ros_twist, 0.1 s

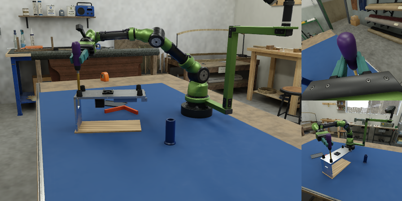R 621 41 324, 46 80 -38, 87 -50 0, 29. Camera 768 1223 473, -36 -89 -27, -93 38 1

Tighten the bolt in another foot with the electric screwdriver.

twist: {linear: {x: -0.013, y: -0.006, z: -0.012}, angular: {x: 0.00, y: 0.00, z: 0.00}}
gripper: {position: 0.000}
